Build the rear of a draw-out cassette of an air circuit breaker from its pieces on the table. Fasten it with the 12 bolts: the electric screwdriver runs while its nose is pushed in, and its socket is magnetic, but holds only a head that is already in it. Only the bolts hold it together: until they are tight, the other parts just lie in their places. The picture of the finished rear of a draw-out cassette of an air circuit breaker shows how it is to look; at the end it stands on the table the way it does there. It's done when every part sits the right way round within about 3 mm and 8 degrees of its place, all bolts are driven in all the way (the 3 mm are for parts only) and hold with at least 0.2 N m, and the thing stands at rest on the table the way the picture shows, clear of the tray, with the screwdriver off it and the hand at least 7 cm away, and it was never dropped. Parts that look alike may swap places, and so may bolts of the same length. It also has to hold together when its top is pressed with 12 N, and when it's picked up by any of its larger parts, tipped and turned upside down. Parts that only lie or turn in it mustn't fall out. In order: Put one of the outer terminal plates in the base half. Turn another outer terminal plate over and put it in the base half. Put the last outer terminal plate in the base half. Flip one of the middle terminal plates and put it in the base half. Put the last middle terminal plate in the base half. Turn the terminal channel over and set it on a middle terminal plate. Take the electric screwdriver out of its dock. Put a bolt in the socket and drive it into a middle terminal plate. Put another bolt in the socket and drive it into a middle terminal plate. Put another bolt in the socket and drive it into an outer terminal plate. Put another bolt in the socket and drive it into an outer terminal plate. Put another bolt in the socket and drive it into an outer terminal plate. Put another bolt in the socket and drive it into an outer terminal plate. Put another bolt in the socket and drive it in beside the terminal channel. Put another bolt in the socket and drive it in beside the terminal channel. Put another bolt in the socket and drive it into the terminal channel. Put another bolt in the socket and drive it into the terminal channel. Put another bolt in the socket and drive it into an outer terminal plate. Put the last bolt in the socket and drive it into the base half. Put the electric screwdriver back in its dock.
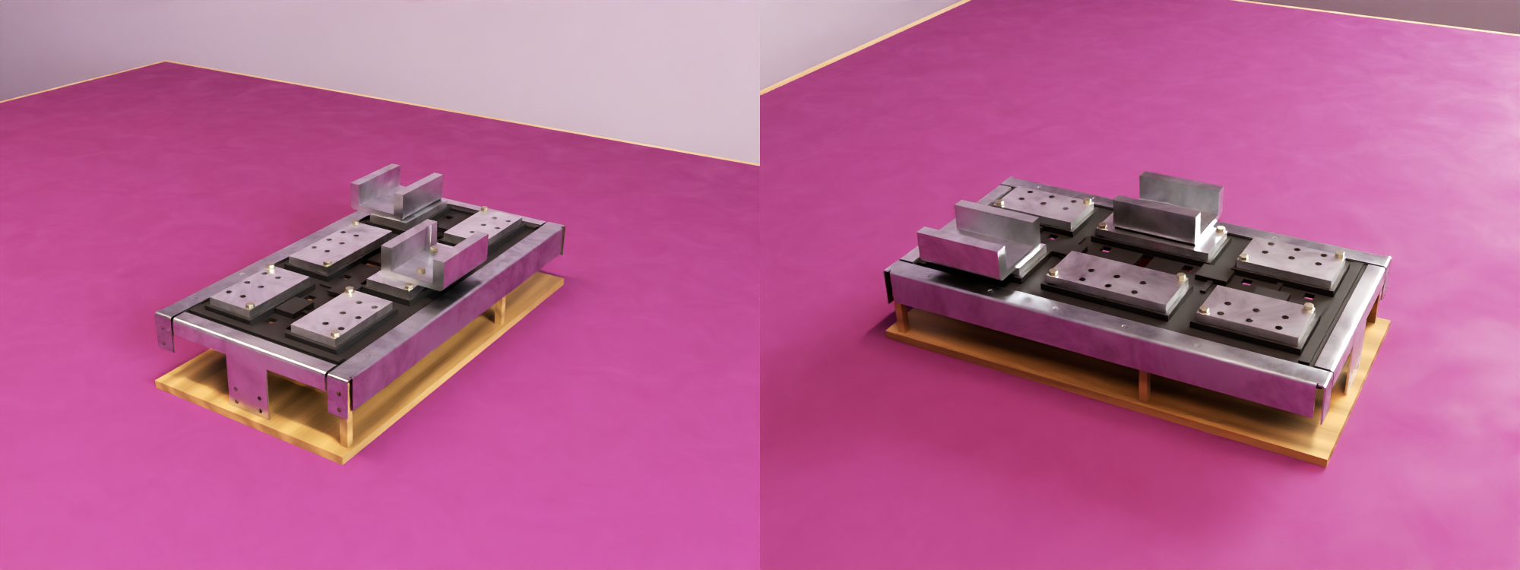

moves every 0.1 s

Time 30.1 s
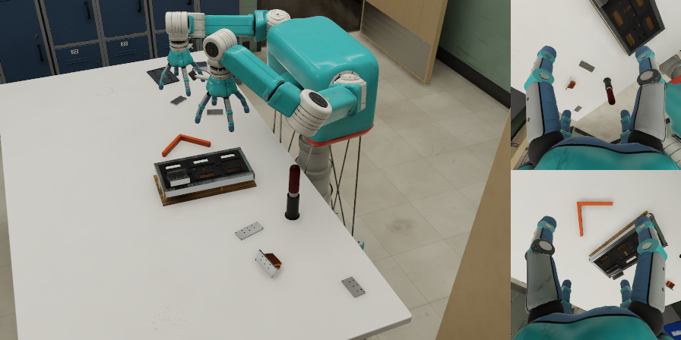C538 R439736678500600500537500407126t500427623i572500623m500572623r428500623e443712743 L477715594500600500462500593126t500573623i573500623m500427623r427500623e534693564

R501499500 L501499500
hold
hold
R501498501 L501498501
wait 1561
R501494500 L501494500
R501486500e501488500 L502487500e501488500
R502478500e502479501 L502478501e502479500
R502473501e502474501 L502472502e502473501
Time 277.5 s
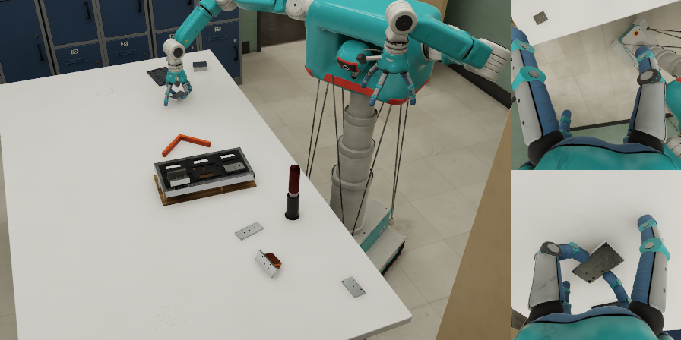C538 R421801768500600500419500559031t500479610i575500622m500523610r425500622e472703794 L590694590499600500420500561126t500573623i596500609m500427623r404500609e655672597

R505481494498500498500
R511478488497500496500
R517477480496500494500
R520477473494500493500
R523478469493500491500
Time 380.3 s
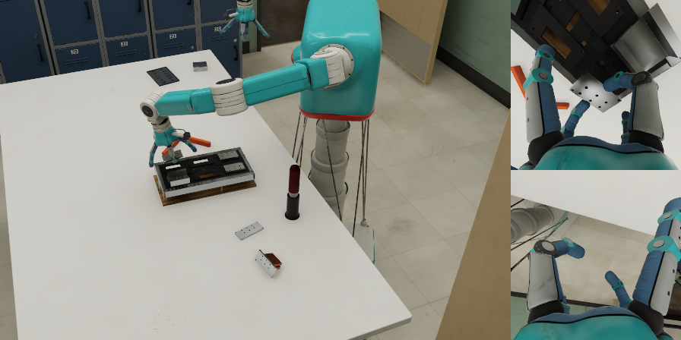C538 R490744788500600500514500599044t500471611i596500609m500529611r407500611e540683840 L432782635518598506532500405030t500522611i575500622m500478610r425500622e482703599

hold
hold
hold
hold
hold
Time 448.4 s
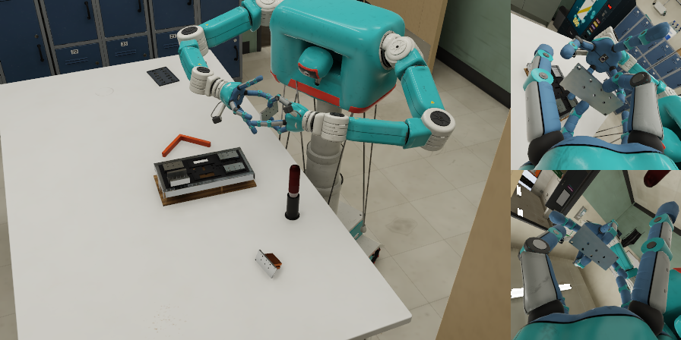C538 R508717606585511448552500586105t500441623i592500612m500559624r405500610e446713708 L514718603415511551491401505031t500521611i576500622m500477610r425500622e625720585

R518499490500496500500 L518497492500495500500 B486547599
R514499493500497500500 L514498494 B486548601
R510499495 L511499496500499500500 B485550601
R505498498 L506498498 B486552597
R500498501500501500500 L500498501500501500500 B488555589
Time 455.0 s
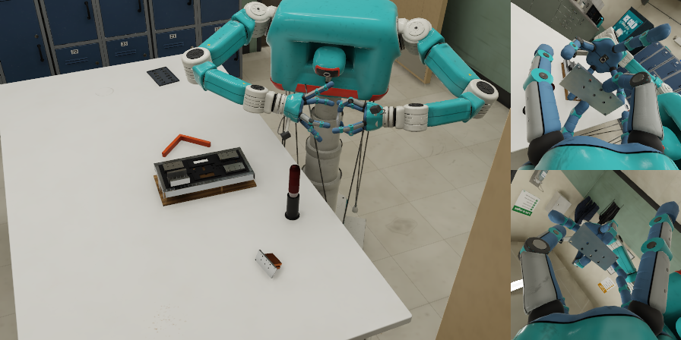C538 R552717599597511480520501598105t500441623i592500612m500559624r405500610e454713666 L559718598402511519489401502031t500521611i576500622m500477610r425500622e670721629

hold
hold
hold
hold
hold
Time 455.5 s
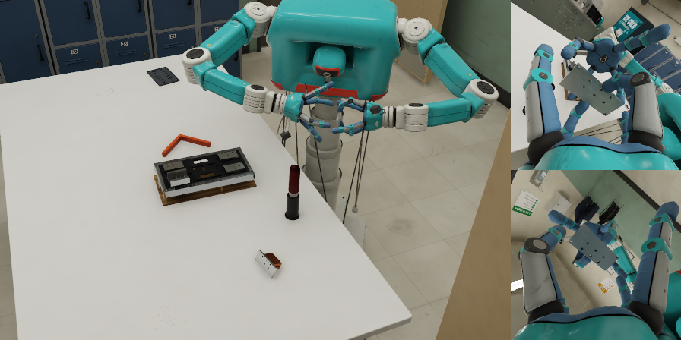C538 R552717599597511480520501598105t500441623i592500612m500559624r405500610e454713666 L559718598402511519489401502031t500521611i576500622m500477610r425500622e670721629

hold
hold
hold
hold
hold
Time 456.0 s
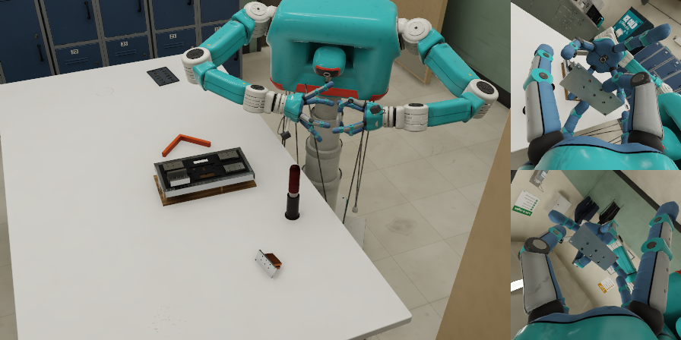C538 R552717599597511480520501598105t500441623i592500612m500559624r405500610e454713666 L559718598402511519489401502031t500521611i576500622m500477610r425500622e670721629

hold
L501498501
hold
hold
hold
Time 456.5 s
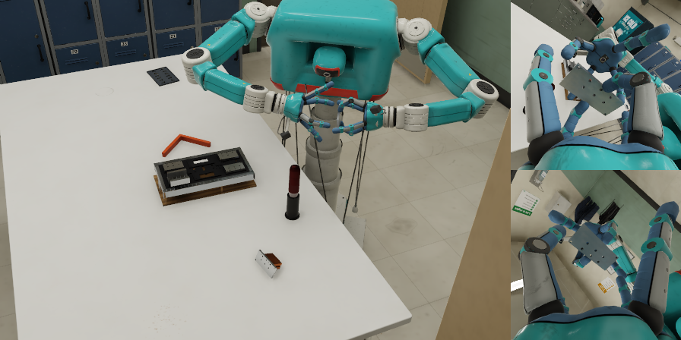C538 R552717599597511480520501598105t500441623i592500612m500559624r405500610e454713666 L559718598402511519489401502031t500521611i576500622m500477610r425500622e670721629

hold
hold
hold
hold
hold
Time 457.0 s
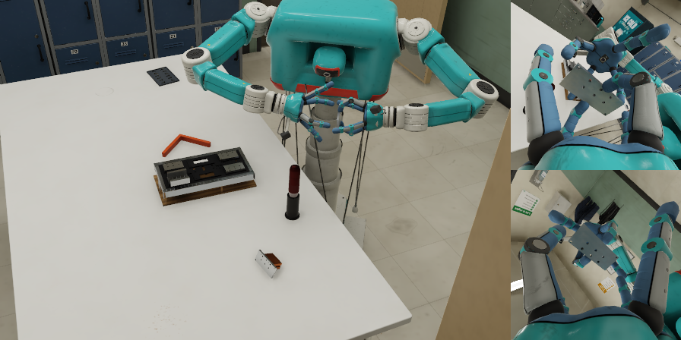C538 R552717599597511480520501598105t500441623i592500612m500559624r405500610e454713666 L559718598402511519489401502031t500521611i576500622m500477610r425500622e670721629

hold
hold
hold
hold
hold
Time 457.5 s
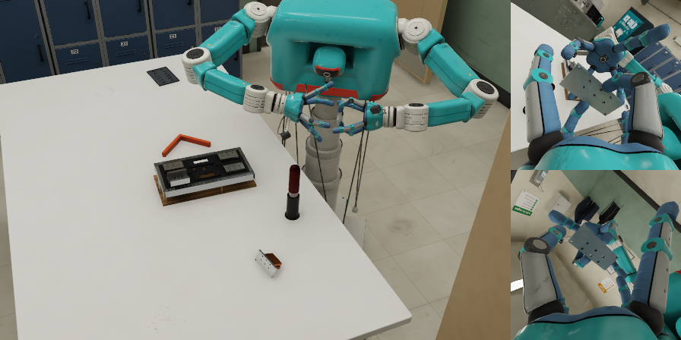C538 R552717599597511480520501598105t500441623i592500612m500559624r405500610e454713666 L559718598402511519489401502031t500521611i576500622m500477610r425500622e670721629

hold
hold
hold
hold
hold
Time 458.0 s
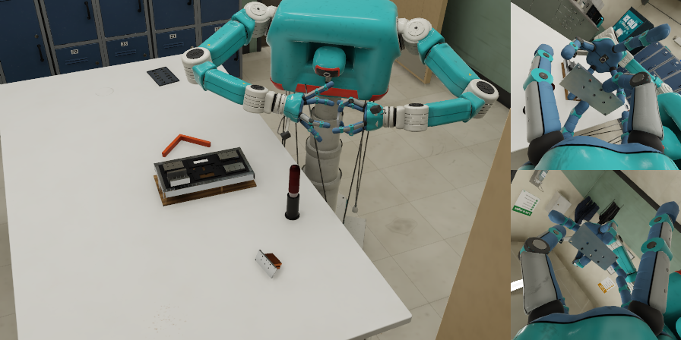C538 R552717599597511480520501598105t500441623i592500612m500559624r405500610e454713666 L559718598402511519489401502031t500521611i576500622m500477610r425500622e670721629

hold
hold
hold
hold
hold
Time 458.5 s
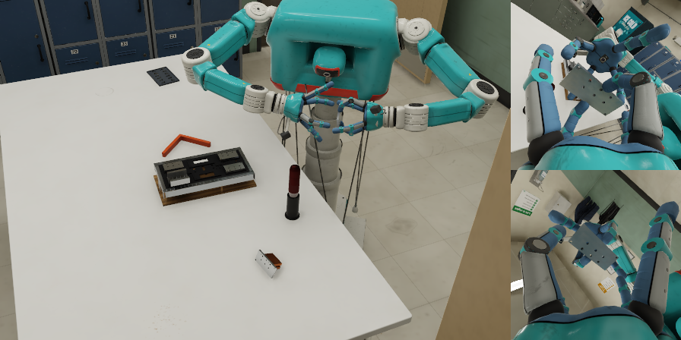C538 R552717599597511480520501598105t500441623i592500612m500559624r405500610e454713666 L559718598402511519489401502031t500521611i576500622m500477610r425500622e670721629

hold
hold
hold
hold
hold
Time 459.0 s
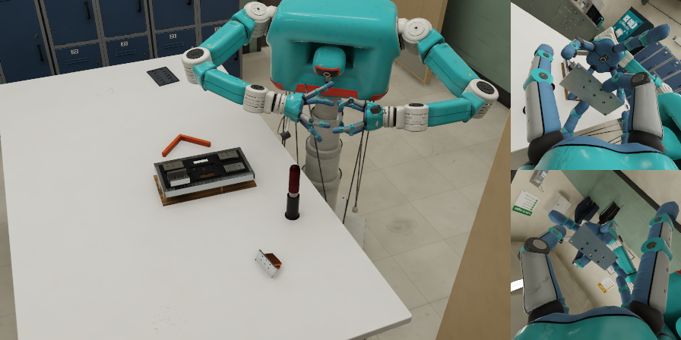C538 R552717599597511480520501598105t500441623i592500612m500559624r405500610e454713666 L559718598402511519489401502031t500521611i576500622m500477610r425500622e670721629

hold
hold
R501499501500500499500t500502500m500498500
Rt500509501i503500498m500488501r501500500
R502500500500500499500t500518500i501500500m500474499r503500502
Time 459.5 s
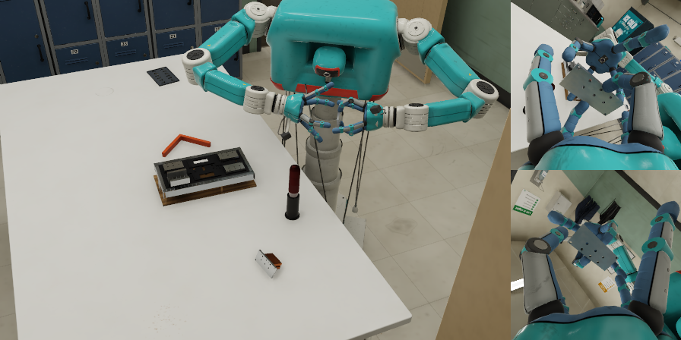C538 R553717599598510480520500598094t500446624i593500612m500553624r406500611e455714666 L559718598402511519489401502031t500521611i576500622m500477610r425500622e670721629

R503499500500500498500t500529497i498500501m500459493r504500504
R504499500i494500505m500469493r506500504
R505500500500501499500t500487500i503500497m500518500r497500497
R507500500i505500496r494500495
R507500501i505500496m500529503r492500494
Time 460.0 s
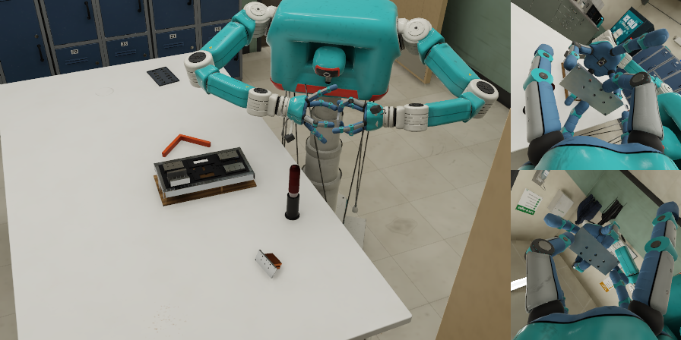C538 R555718598598508480520500598083t500450624i593500612m500546624r407500611e456715665 L559718598402511519489401502031t500521611i576500622m500477610r425500622e670721629

R507499500i504500496
R506499500
R504498500i502500498
R503498501i503500497
R502498501
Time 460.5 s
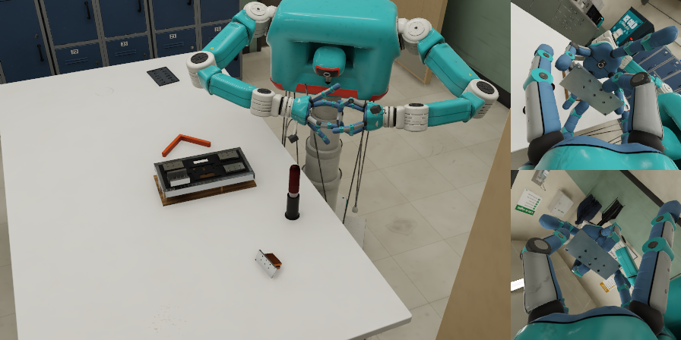C538 R558718598598508480520500598095t500446623i593500611m500554623r404500609e458715664 L559718598402511519489401502031t500521611i576500622m500477610r425500622e670721629

hold
hold
hold
hold
hold
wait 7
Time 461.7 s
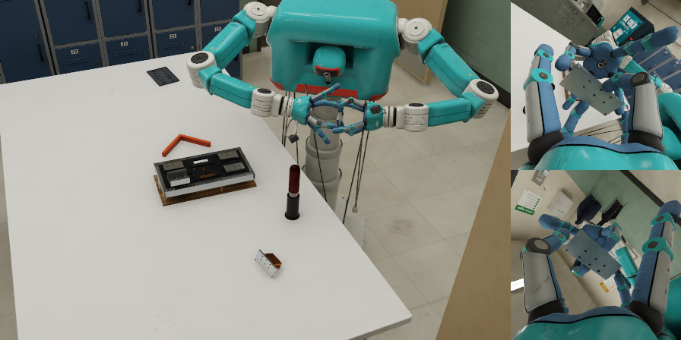C538 R558718598598508480520500598095t500446623i593500611m500554623r404500609e458715664 L559718598402511519489401502031t500521611i576500622m500477610r425500622e670721629

hold
hold
hold
hold
hold
hold
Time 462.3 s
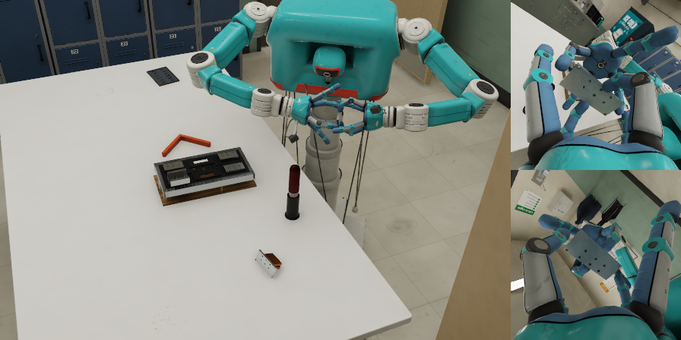C538 R558718598598508480520500598095t500446623i593500611m500554623r404500609e458715664 L559718598402511519489401502031t500521611i576500622m500477610r425500622e670721629

hold
hold
hold
hold
hold
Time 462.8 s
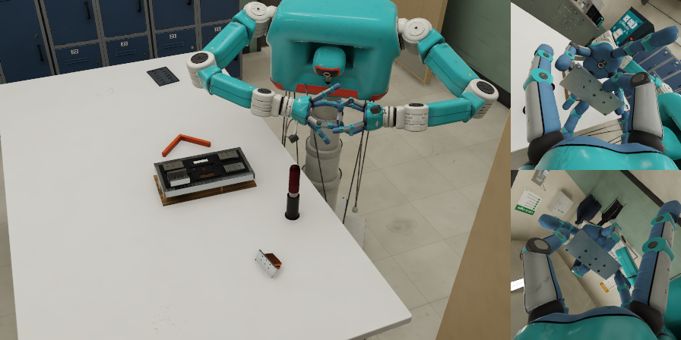C538 R558718598598508480520500598095t500446623i593500611m500554623r404500609e458715664 L559718598402511519489401502031t500521611i576500622m500477610r425500622e670721629

hold
hold
hold
hold
hold
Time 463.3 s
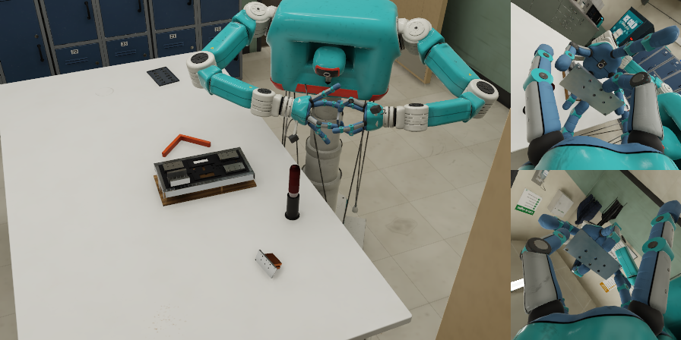C538 R558718598598508480520500598095t500446623i593500611m500554623r404500609e458715664 L559718598402511519489401502031t500521611i576500622m500477610r425500622e670721629

hold
hold
hold
hold
hold
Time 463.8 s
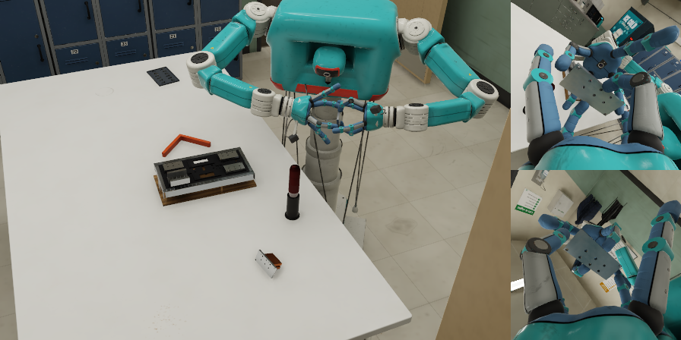C538 R558718598598508480520500598095t500446623i593500611m500554623r404500609e458715664 L559718598402511519489401502031t500521611i576500622m500477610r425500622e670721629

hold
hold
hold
hold
hold
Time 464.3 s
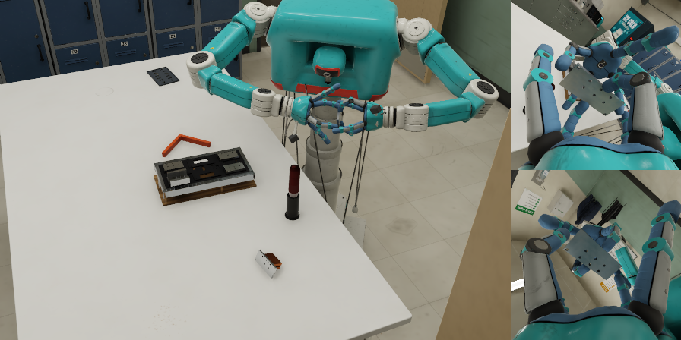C538 R558718598598508480520500598095t500446623i593500611m500554623r404500609e458715664 L559718598402511519489401502031t500521611i576500622m500477610r425500622e670721629

hold
hold
hold
hold
hold
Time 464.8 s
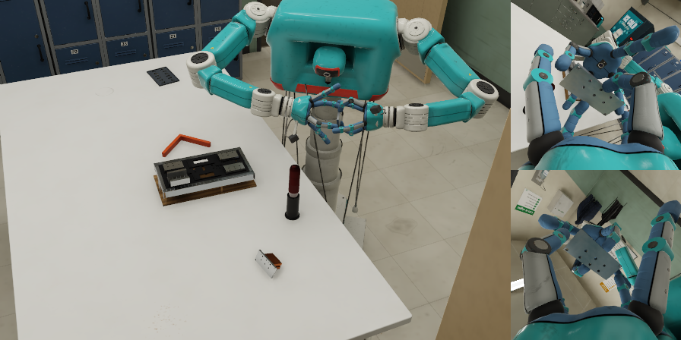C538 R558718598598508480520500598095t500446623i593500611m500554623r404500609e458715664 L559718598402511519489401502031t500521611i576500622m500477610r425500622e670721629

hold
hold
hold
hold
hold
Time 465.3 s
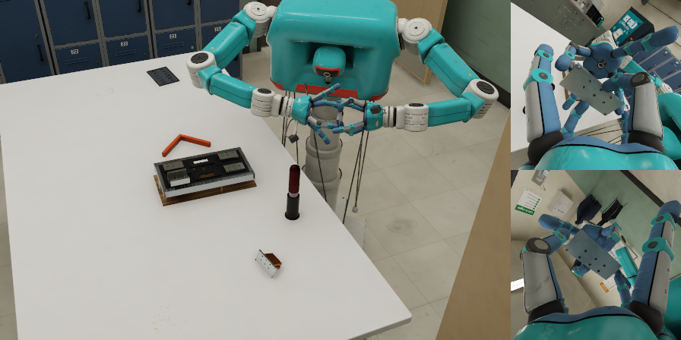C538 R558718598598508480520500598095t500446623i593500611m500554623r404500609e458715664 L559718598402511519489401502031t500521611i576500622m500477610r425500622e670721629

hold
hold
hold
hold
hold
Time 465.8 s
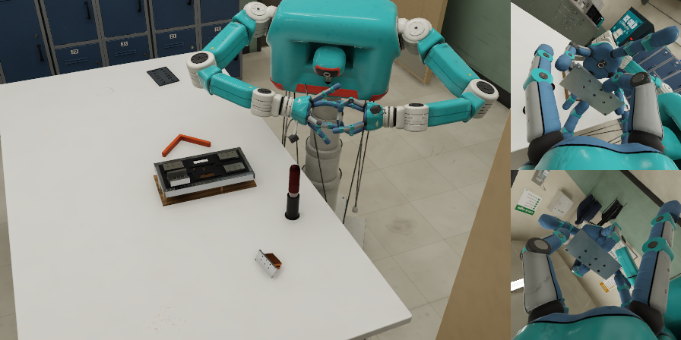C538 R558718598598508480520500598095t500446623i593500611m500554623r404500609e458715664 L559718598402511519489401502031t500521611i576500622m500477610r425500622e670721629

hold
hold
hold
hold
hold
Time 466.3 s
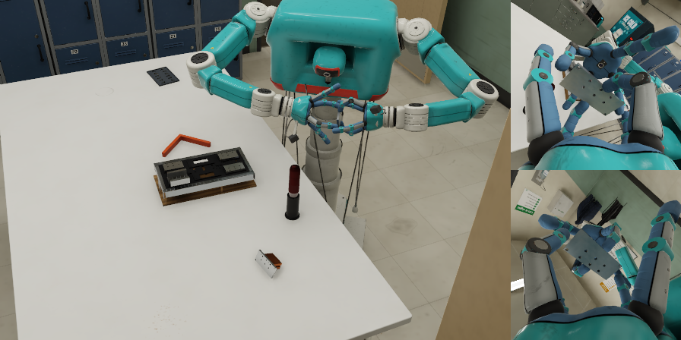C538 R558718598598508480520500598095t500446623i593500611m500554623r404500609e458715664 L559718598402511519489401502031t500521611i576500622m500477610r425500622e670721629

hold
hold
hold
hold
hold
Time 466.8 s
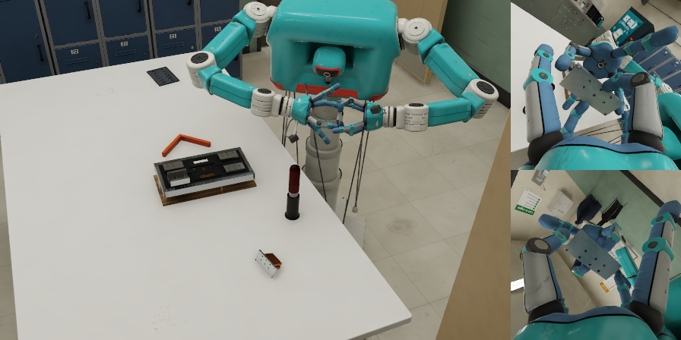C538 R558718598598508480520500598095t500446623i593500611m500554623r404500609e458715664 L559718598402511519489401502031t500521611i576500622m500477610r425500622e670721629

hold
hold
hold
hold
hold
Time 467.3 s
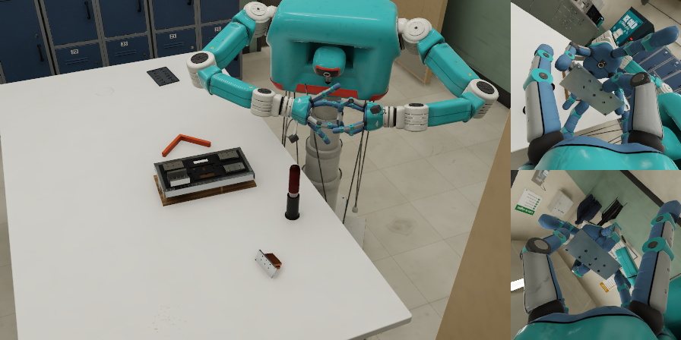C538 R558718598598508480520500598095t500446623i593500611m500554623r404500609e458715664 L559718598402511519489401502031t500521611i576500622m500477610r425500622e670721629

hold
hold
hold
hold
R501499501
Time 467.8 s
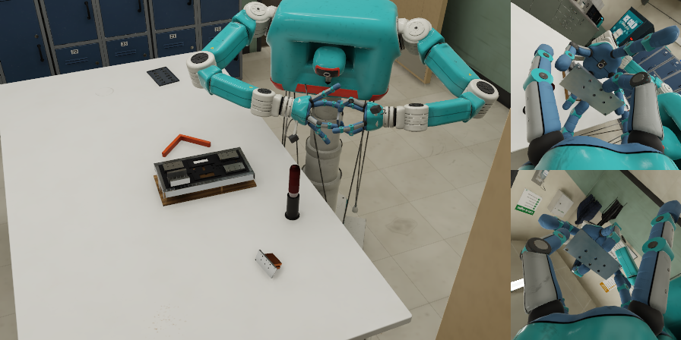C538 R558718598598508480520500598095t500446623i593500611m500554623r404500609e458715664 L559718598402511519489401502031t500521611i576500622m500477610r425500622e670721629

hold
R502499500
R502499500500499499500
R502499500
hold
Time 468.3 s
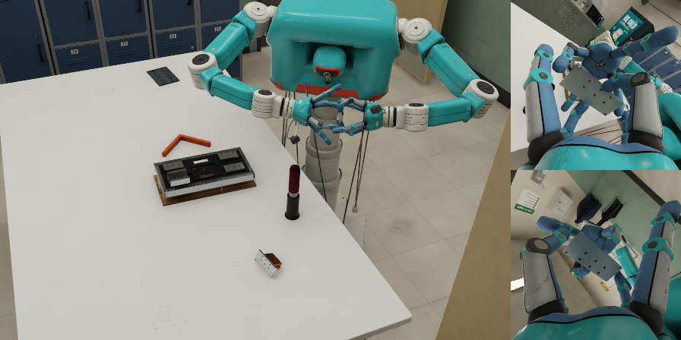C538 R559718597598507481520499598095t500446623i593500611m500554623r404500609e459716663 L559718598402511519489401502031t500521611i576500622m500477610r425500622e670721629

R501498501
hold
R501498501
hold
hold
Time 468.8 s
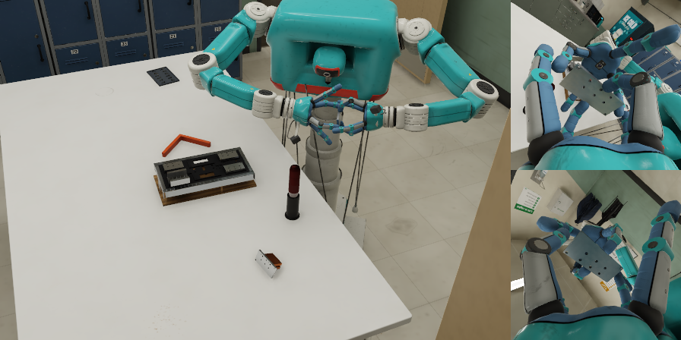C538 R559718597598507481520499598095t500446623i593500611m500554623r404500609e460716663 L559718598402511519489401502031t500521611i576500622m500477610r425500622e670721629

hold
hold
hold
hold
Rt500506500i503500497m500495500
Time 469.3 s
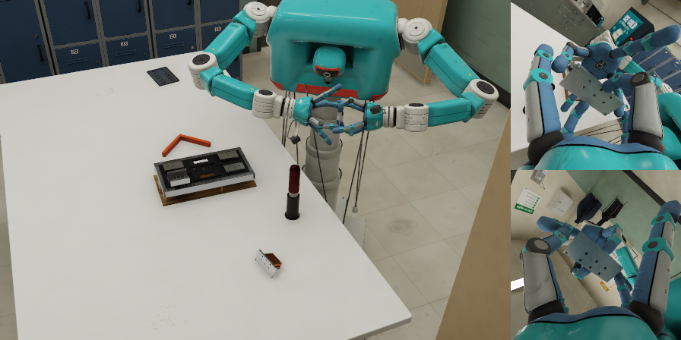C538 R559718597598507481520499598095t500446623i593500611m500554623r404500609e460716663 L559718598402511519489401502031t500521611i576500622m500477610r425500622e670721629

Rt500512500m500488500
hold
Rt500503500m500490500
Ri503500498
Rt500510499i501500500m500480497r503500502
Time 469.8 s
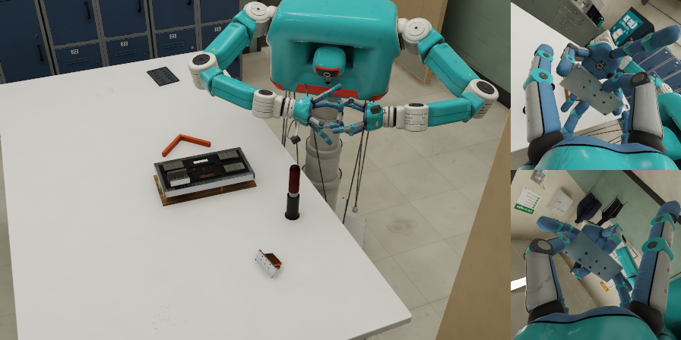C538 R559718597598507481519499598082t500451624i593500611m500547624r404500609e460716663 L559718598402511519489401502031t500521611i576500622m500477610r425500622e670721629

Rt500520497i497500502m500470493r506500505 L500499502
Ri494500505r507500506
Rt500523496i494500505m500468492r505500504
Ri496500503r504500503
hold
hold
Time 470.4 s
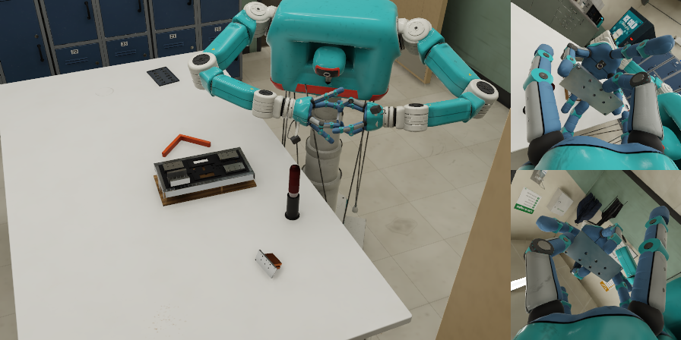C538 R559718597598507481519499598080t500453623i586500617m500546623r414500617e460716663 L559718598402511519489401502031t500521611i576500622m500477610r425500622e670721629

Ri498500501r502500501
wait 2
Ri498500501r502500501
Ri496500502r504500502 Lt500490494m500516491
Lt500498499m500503499
Ri496500502r504500502 Lt500501500m500499500
Ri496500502r504500502 Lt500503500m500497500
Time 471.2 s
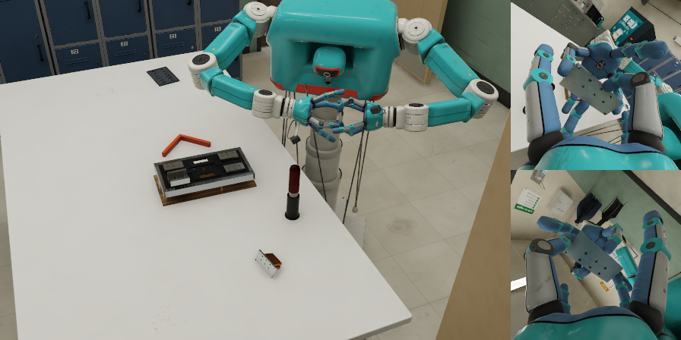C538 R559718597598507481520499598080t500453623i580500620m500546623r420500620e460716663 L559718598402511519489401502032t500521611i576500622m500476611r425500622e670721629

Lt500504500m500496500
Ri497500501r503500501 Lt500504500m500496500
Lt500505500i503500499r497500499
Ri498500501r502500501 Li511500494m500499500r489500494
Lt500502500i514500491r488500494
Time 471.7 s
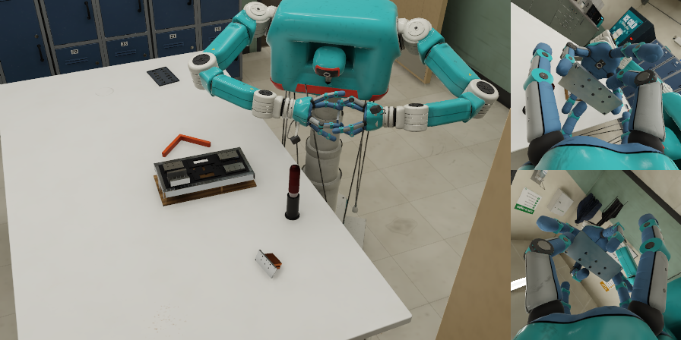C538 R559718597598507480520499598080t500453623i576500621m500546623r424500621e460716663 L559718598402511519489401502043t500528611i579500620m500472611r421500620e670721629

Li513500491r489500493
Li510500493r489500492
Li507500494
Li505500496r493500494
hold
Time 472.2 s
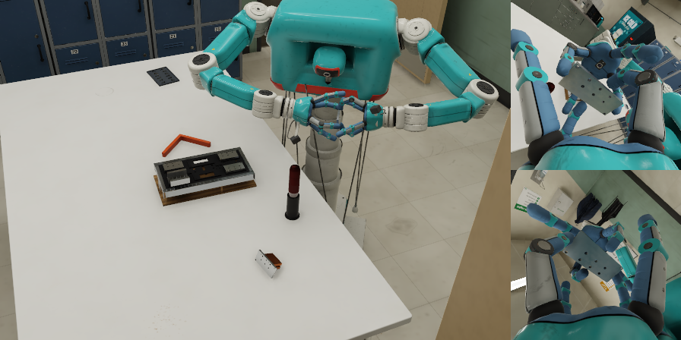C538 R559718597598507481520499598080t500453624i575500622m500546623r424500622e460716663 L559718598402511519489401502043t500528611i594500611m500472611r406500611e670721629

Li503500497
hold
hold
Li502500498
Li502500498
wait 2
L501498501
L503498501i502500498
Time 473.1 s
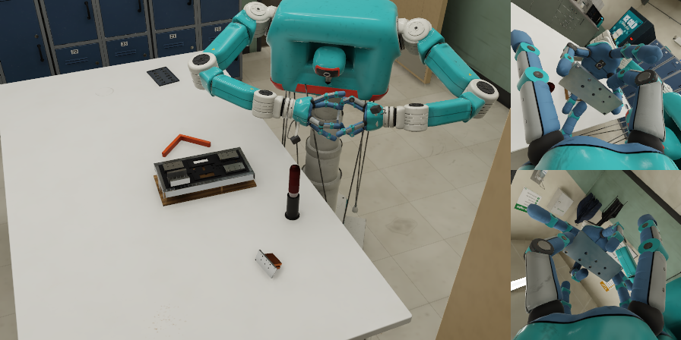C538 R559718597598507481520499598080t500453624i575500622m500546623r424500622e460716663 L560718598402511519489401502043t500528611i594500611m500472611r404500608e670721630

L507498500
L510497499
L517496497i502500498
L525496496
L530496496
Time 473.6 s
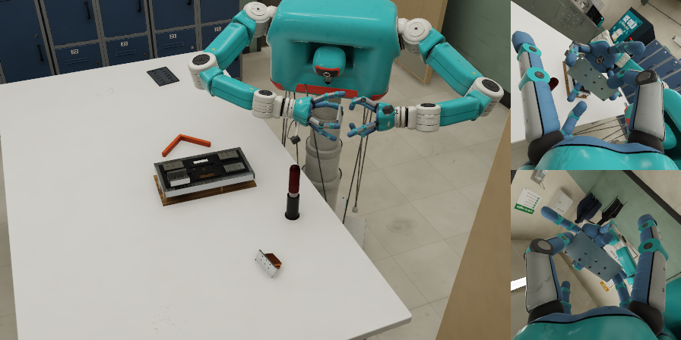C538 R559718597598507481520499598080t500453624i575500622m500546623r424500622e460716663 L569717596402511519489401502043t500528611i592500612m500472611r404500608e674721632

L531496496i502500498
L525496497
L517496499i502500498
L510498500i502500498
hold
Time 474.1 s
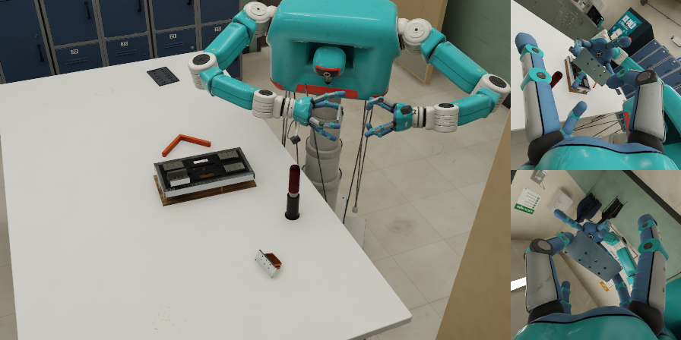C538 R559718597598507481520499598080t500453624i575500622m500546623r424500622e460716663 L579716594402511519489401502043t500528611i591500613m500472611r404500608e681720636

hold
hold
L500498501
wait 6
R497500502501500501500 L502500503499500498500
R493503503503500503500 L505502504499500494500
R485506506506500506500 L511505507498500487500e512477503
